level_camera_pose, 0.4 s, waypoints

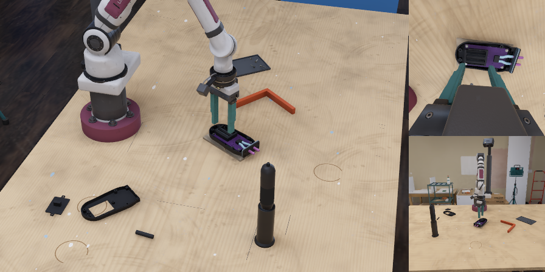R 40 1091 1495, 0 100 0, 70 0 -71, 49. Camera 1160, -1 60 80, 100 1 0
R510773624500600500570500429049

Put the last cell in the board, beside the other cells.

R507769603500600500576500435052
